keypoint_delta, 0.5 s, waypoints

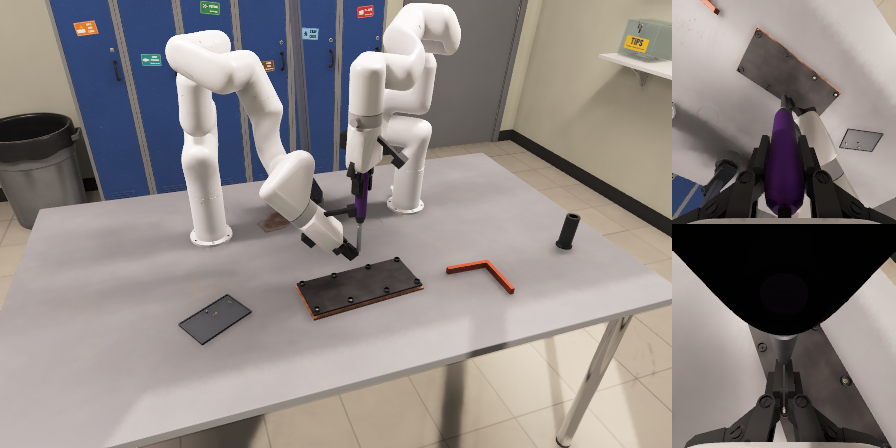R 48 714 997, 71 70 1, 2 0 -100, 2. L 73 515 997, 0 100 0, -53 0 -85, 30. Camera 816, 1 54 84, 100 -2 0

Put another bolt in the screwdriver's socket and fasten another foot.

R500500500500500510500500490 L499499499516500525485500475
